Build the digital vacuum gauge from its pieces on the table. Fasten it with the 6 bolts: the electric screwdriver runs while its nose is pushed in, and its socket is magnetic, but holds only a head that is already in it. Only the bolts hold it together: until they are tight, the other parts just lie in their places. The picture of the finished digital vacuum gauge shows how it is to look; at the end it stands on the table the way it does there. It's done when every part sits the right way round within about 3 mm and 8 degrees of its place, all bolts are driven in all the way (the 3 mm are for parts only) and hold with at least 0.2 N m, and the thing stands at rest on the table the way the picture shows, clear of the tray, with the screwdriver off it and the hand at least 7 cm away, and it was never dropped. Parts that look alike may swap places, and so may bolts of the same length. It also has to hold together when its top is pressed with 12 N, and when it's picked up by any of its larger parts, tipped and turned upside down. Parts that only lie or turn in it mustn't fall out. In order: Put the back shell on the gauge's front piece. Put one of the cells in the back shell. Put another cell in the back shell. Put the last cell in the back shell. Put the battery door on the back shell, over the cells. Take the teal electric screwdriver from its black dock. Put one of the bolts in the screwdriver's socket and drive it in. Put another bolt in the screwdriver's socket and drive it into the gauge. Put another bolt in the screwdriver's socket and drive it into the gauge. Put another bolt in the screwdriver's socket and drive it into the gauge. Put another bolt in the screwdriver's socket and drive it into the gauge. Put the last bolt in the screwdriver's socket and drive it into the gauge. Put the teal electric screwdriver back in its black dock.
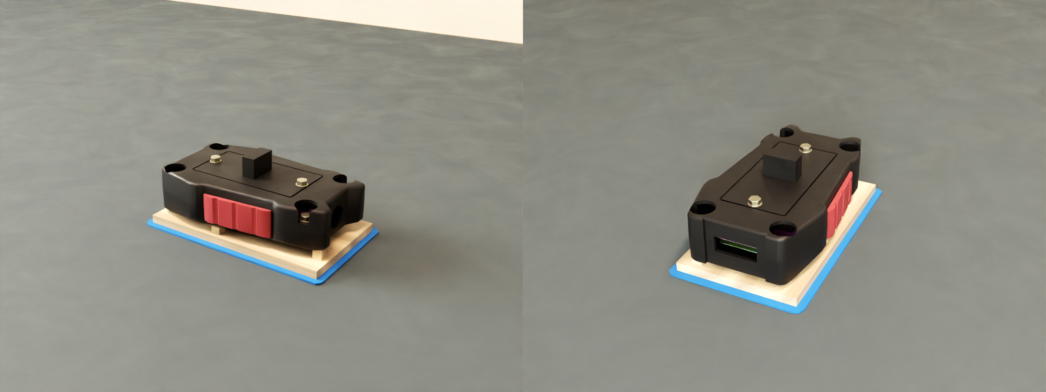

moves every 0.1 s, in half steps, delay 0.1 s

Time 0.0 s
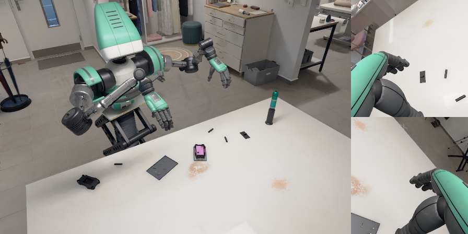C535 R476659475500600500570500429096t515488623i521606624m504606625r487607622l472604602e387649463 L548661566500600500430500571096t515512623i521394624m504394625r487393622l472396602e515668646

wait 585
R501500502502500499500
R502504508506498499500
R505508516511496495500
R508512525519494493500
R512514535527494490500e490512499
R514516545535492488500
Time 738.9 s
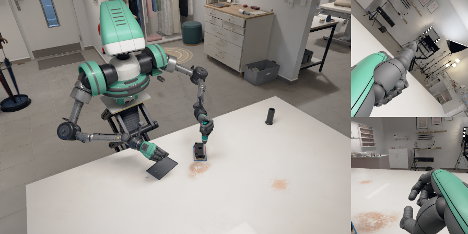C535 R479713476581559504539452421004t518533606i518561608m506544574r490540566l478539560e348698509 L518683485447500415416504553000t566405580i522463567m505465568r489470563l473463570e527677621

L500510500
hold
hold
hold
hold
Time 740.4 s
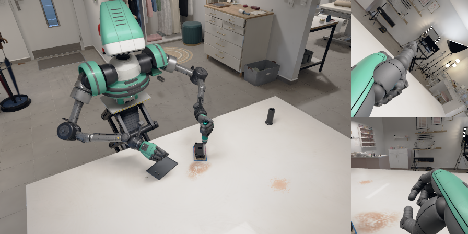C535 R479713476581558504539452421004t518533606i518561608m506544574r490540566l478539560e348698509 L519684485447500415415504553000t566406580i522463567m505465568r489470563l473463570e527677621

hold
hold
hold
hold
hold
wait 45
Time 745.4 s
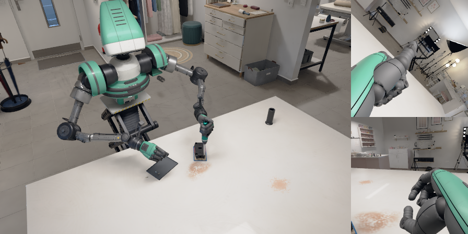C535 R479713476581558504539452421004t518533606i518561608m506544574r490540566l478539560e348698509 L518684485447500415416504553000t566406580i522463567m505465568r489470563l473463570e527678621

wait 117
R501500497499500503500
R498502489497502507500
R496504482495504510500e502496496
R492506472491506515500e505498497
R490510464490506522500e507496493
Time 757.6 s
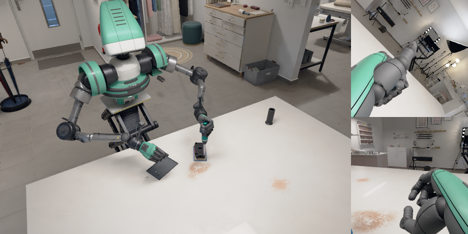C535 R479713473578563501540452422004t518533606i518561608m506544574r490540566l478539560e348697508 L519684485447501415416504553000t566406580i522463567m505465568r489470563l473463570e527678621

R487514459487504529500e509494488
R482516459489502535500e509492488 L500508500
R479518461487500541500e510490487
R475518466488494545500e511488484
R472520477492486547500e511490484
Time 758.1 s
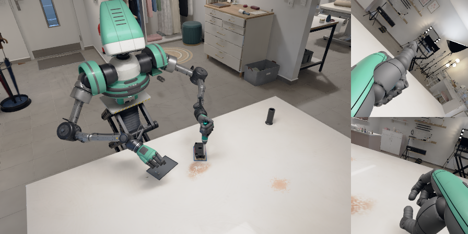C535 R473718463556582492552457426004t518533606i518561608m506544574r490540566l478539560e351695504 L519684485447501415415504553000t566406580i522463567m505465568r489470563l473463570e527677621

R469516488493476549500e510488482
R470510497494468548500e511486484
R471506506497462544500e511486484
R472500515498456539500e511488484
R473492521499452533500e509488485
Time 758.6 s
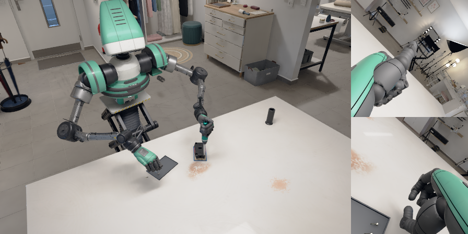C535 R464722462521598496581480445004t518533606i518561608m506544574r490540566l478539560e353692500 L519684485447501415415504553000t566406580i522463567m505465568r489470563l473463570e527677621

R476488522498450527500e509488485
R480484524499452522500
R481484523501456516500e507490489
R486482520502462511500
R491486515501470506500
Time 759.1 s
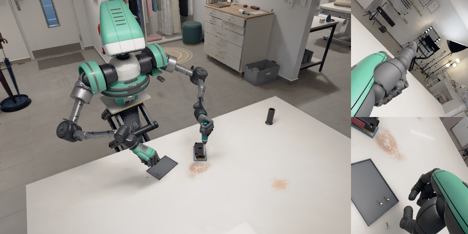C535 R457719468502600499599498484004t518533606i518561608m506544574r490540566l478539560e355689497 L519684485447501415415504553000t566406580i522463567m505465568r489470563l473463570e527677621

R494492509500480504500
R498496504
R501498502
hold
hold
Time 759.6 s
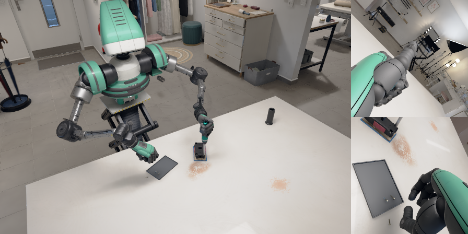C535 R456717470499600500600501496004t518533606i518561608m506544574r490540566l478539560e355688496 L518684485447501415415504553000t566406580i522463567m505465568r489470563l473463570e527677621

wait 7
R500500500500498500500t500501501i500498500
R500502500500488500500t500501500i500498499 L500502500
R501506497500476500500t500507497i501494497m500500498r500500498l501500498 L501494502
R501508497501458497500t501512494i502489494m500500497r500500497 L499490503
R501510497501444497500t502514492i503487493m500500497r500500497l501500497 L499486503
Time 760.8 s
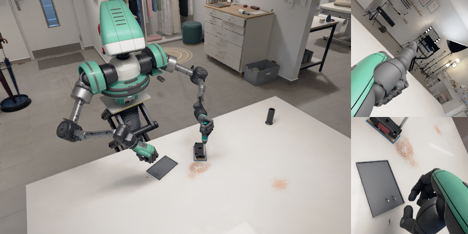C535 R456718470499600500600501507000t518538605i519556606m506544573r490540565l479539559e357688496 L518683485447501416416503553000t566406580i522463567m505465568r489470563l473463570e527676621

R498510497501434497500t501509496i501492496m500500497r500500497 L503476501
R496512498502432499500t499495503i499505504m500500502r500500502l500500502 L508468502
R496514498502432499500m500499504r500500502 L515462505
R498516497501432497500r500500502l500500502 L521458508
R498520497501432497500m500500502r500500502l500500501 L526460508
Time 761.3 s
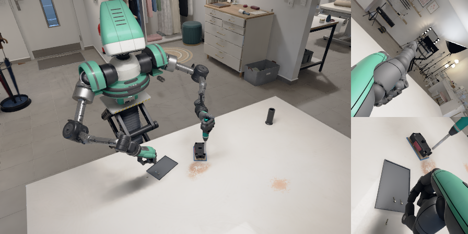C535 R456721469501600502579498561000t517537606i519556607m506543573r490540564l479539559e369686492 L520676485447500415415503553000t566406580i522463567m505465568r489470563l473463570e529671622

R497524495502432499500 L522470505
R497526495503432498500 L514482503
R496526493503432498500
R496528493503432498500
R498530492504432500500
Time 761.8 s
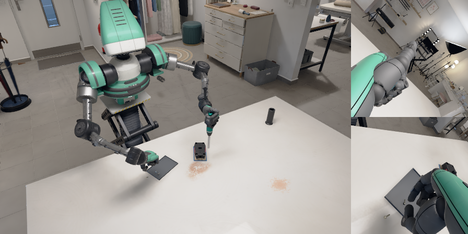C535 R455728468501600506530494595000t517536606i519557608m506543574r490540566l479539560e387681491 L524671486447500415415503553000t566406580i522463567m505465568r489470563l473463570e530668623

R499532494503438501500
R500532496503446501500
R498530497500466500500
R498528497500484500500 L498498501
R496522498
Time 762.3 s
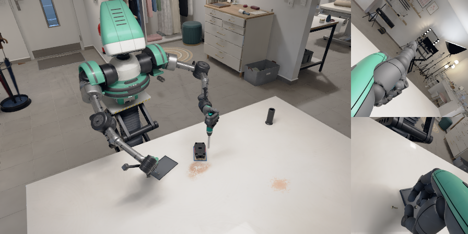C535 R454736467499600509486491599000t517536606i519557608m506543574r490540566l479539560e405674494 L525671486447500415415503553000t566406580i522463567m505465568r489470563l473463570e530668623

R499508498498500501500
hold
hold
R498500501
R498500501
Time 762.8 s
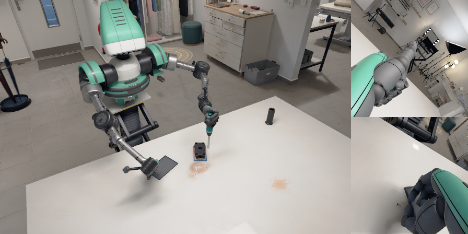C535 R454738466498600509486491599000t517536606i519557608m506543574r490540566l479539560e406674495 L524671486447500415416503553000t566406580i522463567m505465568r489470563l473463570e530668623

hold
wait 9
R498502501
R494514501
R488524500
R491524501
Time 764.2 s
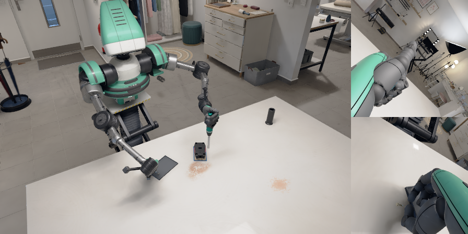C535 R453740467498600509486491599000t517536606i519557608m506543574r490540566l479539560e406675495 L524671486447500415416503553000t566406580i522463567m505465568r489470563l473463570e530668623

R496516500
R498512501
R498510501
R498506501
hold
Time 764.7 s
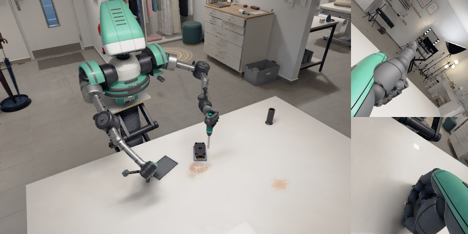C535 R452744467498600509486491599000t517536606i519557608m506543574r490540566l479539560e407675496 L524671486447500415416503553000t566406580i522463567m505465568r489470563l473463570e530668623

Rt500500501
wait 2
Rt500502501i500497500
Rt500503501i500495500
hold
Rt501504500i501496499
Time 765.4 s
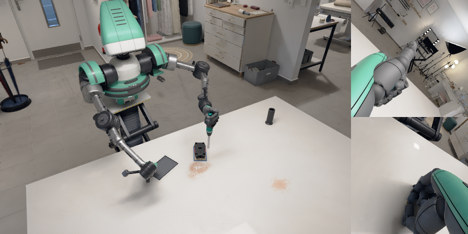C535 R452744466498600508486491599000t517539606i519554608m506543574r490540566l479539560e407675496 L524671486447500415416503553000t566406580i522463567m505465568r489470563l473463570e530668623

Ri500497500
Rt500499500i500499500
Rt500501499i500497499m500500499r500500499l500500499
Rt501504497i501496497m500500497r500500497l500500498
Rt501506497i501495497m500500497l501500497
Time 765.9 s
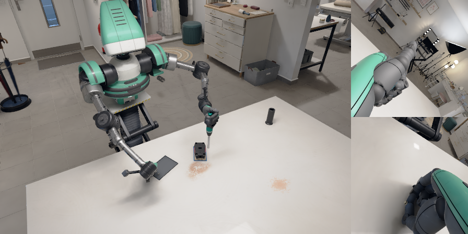C535 R452744467498600508486491599000t517539606i519552608m506543574r490540565l479539559e407675496 L524671486447500415416503553000t566406580i522463567m505465568r489470563l473463570e530668623

R500502500t501504498m500500497r500500497
Rt501502499i501497498m500500497r500500497l501500497
Rm500500497
Rm500500497r500501498l500501498
hold
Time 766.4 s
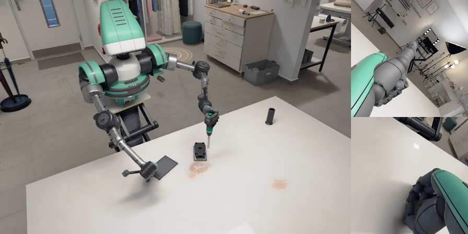C535 R452744467498600508486491599000t518540605i520552607m507543568r490540560l479540554e408675496 L524671486447500415416503553000t566406580i522463567m505465568r489470563l473463570e530668623

Ri500497499
Rr500501499
hold
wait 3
Rt500502500
R498494501
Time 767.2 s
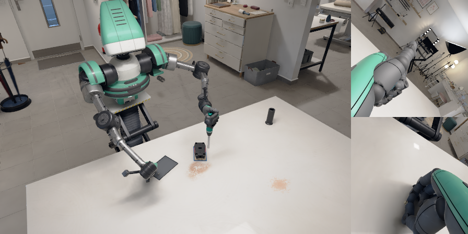C535 R452744467498600508486491599000t518539605i519552607m507543567r490541559l479540554e408675496 L524671486447500415416503553000t566406580i522463567m505465568r489470563l473463570e530668623

R498486501m500501499l500501499
R498480501m500501498r500501499
R498478501
R498484501
Rm500500501
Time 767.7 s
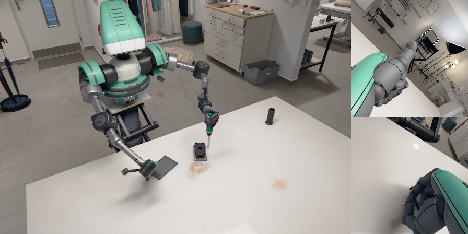C535 R452740467498600508486491599000t517540606i519552608m507544565r490542559l479541553e404676494 L524671486447500415416503553000t566406580i522463567m505465568r489470563l473463570e530668623

R500496500
R500498500r500500501l500500501
Rm500500501
Rl500499501
hold
Rm500500501
Rr500499501
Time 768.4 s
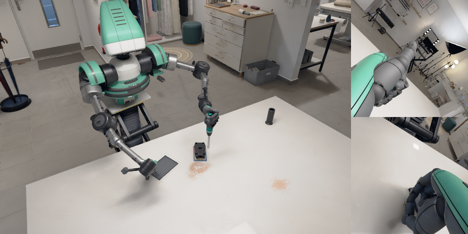C535 R452740466498600509486491599000t517540606i519552608m507544568r490541560l478540554e404676494 L524671486447500415416503553000t566406580i522463567m505465568r489470563l473463570e530668623

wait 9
Rt500501500
hold
hold
hold
hold
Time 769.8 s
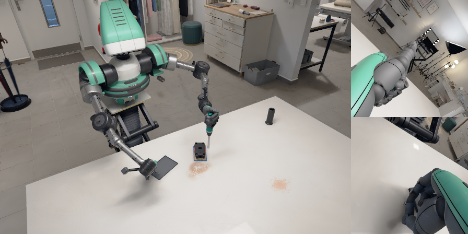C535 R452740466498600509486491599000t517539606i519552608m507544568r490541560l478540554e404676494 L524671486447500415416503553000t566406580i522463567m505465568r489470563l473463570e530668623

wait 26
R498498501500508500500 L500498500500500500500
R501496502503518501500 L500496500499500503500
R501494502504532502500 L499496498499502506500
R501492502505542504500 L500494500498502508500
R498492501505548504500 L501492502496502512500
R499490503505550504500 L501490502496502517500
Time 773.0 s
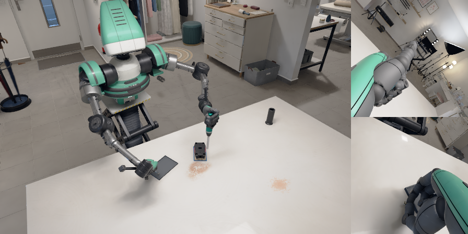C535 R453738467498599511510489599000t517539606i519552608m507544568r490541560l478540554e396680493 L524670486446495416416500554000t566406580i522463567m505465568r489470563l473463570e529671623

R499490503505552504500e441524496 L500492500496504517500
R502490503505552504500 L500492500494504518500
R501492502507550503500 L500494500494504518500
R499494503507550503500 L501494502494502518500
R498492501505550504500 L503492501494502518500
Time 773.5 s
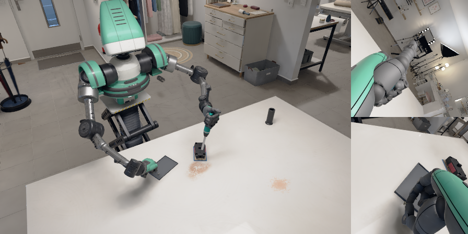C535 R453736468500599516553486584000t517539606i519552608m507544568r490541560l478540554e382686493 L525668486445482418419490557000t566406580i522463567m505465568r489470563l473463570e526678622

R499492503505550504500 L502494499494504518500
R499494503505550504500 L502496499494504518500
R501494502507552503500e444516511 L502500499494502518500
R501494502507552503500 L502500499496502517500
R501494502505550504500 L502504499496504517500
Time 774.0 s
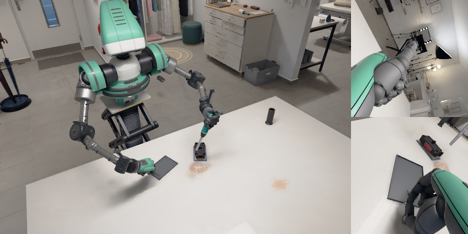C535 R454735468504598520585486551000t517539606i519552608m507544568r490541560l478540554e367691496 L526667486447469421422480560000t566406580i522463567m505465568r489470563l473463570e521687621

R499494503505550504500 L502504499494504518500
R499494503505550504500 L502508499494502518500
R499494503508550502500 L501508497494502518500r500498495
R501490502512550497500 L501510497494502518500
R502490503514550496500 L498510497494504518500
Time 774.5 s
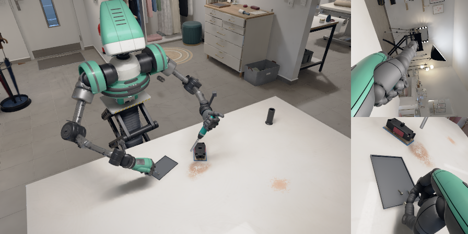C535 R454733468510597522599488508000t517539606i519552608m507544568r490541561l478540554e355693501 L526668485450457424428472563000t566406580i522463567m505465568r489470562l473463570e514696618

R501492506514548496500 L498512497494504518500
R501498506515548493500 L498514497494502518500
R501500506515548493500 L499518498494502518500
R501500506515548493500 L498520497494504518500
R501500506514548492500 L498520497494504518500
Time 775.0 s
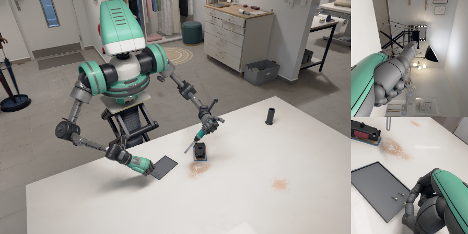C535 R455732469524593526594485468000t517539606i519552608m507544568r490541561l478540554e348695505 L526672485455447428434465567000t566406580i522463567m505465568r489470562l473463570e507702615

R501502506513548490500 L497520495495502519500
R502502508512548488500 L497520495495502519500
R502502511512548485500 L496518493494502518500
R502500511511548484500 L496518493494502518500
R504498510510548482500 L496518493496504517500
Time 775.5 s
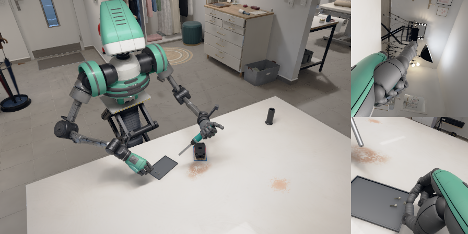C535 R456732471546586521566483427000t517539606i519552608m507544568r490541561l478540554e342702518 L526677483464436433443459571000t566406580i522463567m505465568r489470562l473463570e496709609

R504498510510548482500 L497516495497502514500
R505498511507546481500 L495512496497502511500
R503496512505546481500t500502499 L496510498496502509500
R503496512505544481500 L499506498498502508500
R502496511505542481500 L498504497
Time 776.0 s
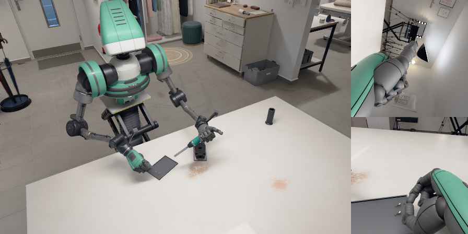C535 R458731473565576504528480406000t517539606i519552608m507544568r490541561l478540554e350715543 L526681482469430436449456574000t566406580i522463567m505465568r489470562l473463570e491711607

R504498510502532485500e547522584 L499500498499500503500
R502500508501522490500
R503500505500512496500e516504526
hold
hold
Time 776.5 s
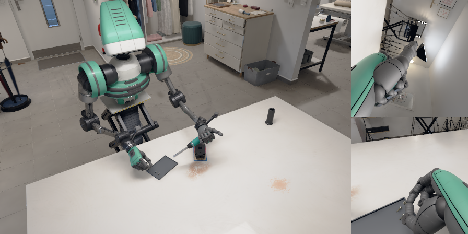C535 R458730474572569490505480402000t517539606i519552608m507544568r490541561l478540554e357718555 L526682482470429437450455574000t566406580i522463567m505465568r489470562l473463570e491711606

hold
hold
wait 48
R501498502
R514496503500498500500e503500486 L498498501498502501500
R532496506500496500500e507502470 L498498504493504500500
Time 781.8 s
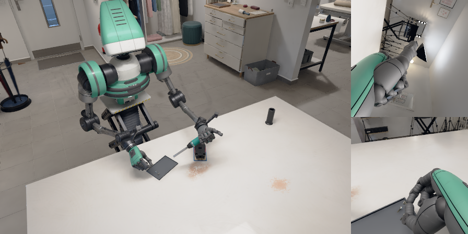C535 R460730474572569491506480402000t517539606i519552608m507544568r490541561l478540554e357718555 L525682482470428437450456574000t566406580i522463567m505465568r489470562l473463570e490711606

R549496507501494502500e517502459 L495496508486508497500
R559496513501492502500e522502451 L493496507483512496500
R563490515501492502500 L494494506482512497500
R564490520499492503500e533500461 L496496505485510498500
R557486517499492503500e529498459 L499494506487508498500
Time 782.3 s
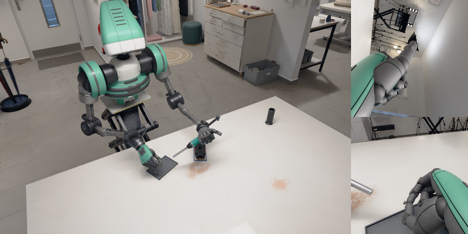C535 R474729478571570495512481403000t517539606i519552608m507544568r490541561l478540554e364718544 L524681484463422450456468584000t566406580i522463567m505465568r489471562l473463570e487711601

R548484513e526496465 L499494506492506498500
R536484509 L498498504
R525484506e517498482
R511490503
hold
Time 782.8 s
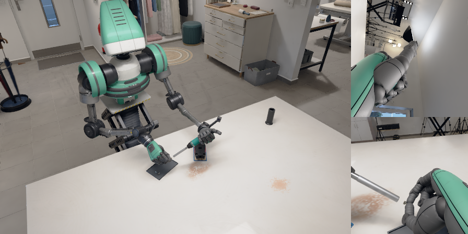C535 R483726480571571497514481403000t517539606i519552608m507544568r490541561l478540554e369718538 L524681485460420454458471586000t566406580i522463567m505465568r489471562l473463570e487711600

hold
hold
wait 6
Rt501502499
hold
hold
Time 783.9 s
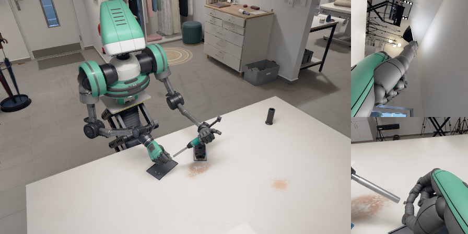C535 R483725480571571497515481403000t518539606i519552608m507544568r490541561l478540554e369718538 L524681485460421454458471586000t566406580i522463567m505465568r489471562l473463570e487711600

hold
Rt500502499
hold
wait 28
R501498502
R503496505494502499500e497500499
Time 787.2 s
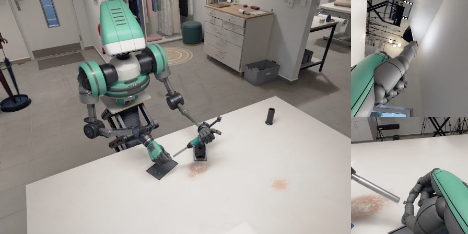C535 R483725480571571497515481403000t518539606i519552608m507544568r490541561l478540554e369718538 L524681485460421454458471586000t566406580i522463567m505465568r489471562l473463570e487711600

R504496507492504498500e497500499
R503494505492506498500e499500498
R504496502
R503496501
hold
